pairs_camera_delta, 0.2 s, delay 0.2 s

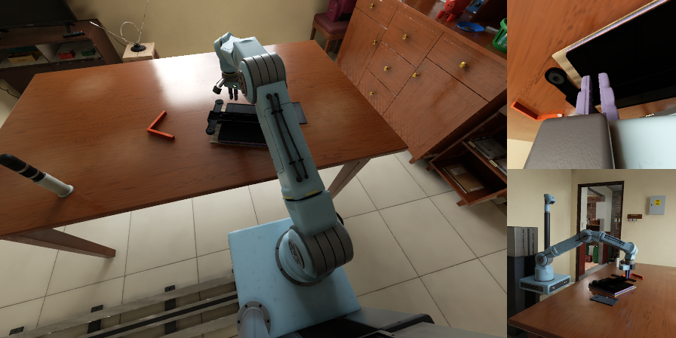R -92 -319 836, -1 55 84, 95 27 -17, 11. Base. Camera 621, 0 -54 -84

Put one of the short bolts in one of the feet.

position x=+33 y=+1 z=+0 rotation rx=+0.1 ry=+17.7 rz=+27.0 | base forward=+0 left=+0 turn_left=+0.0
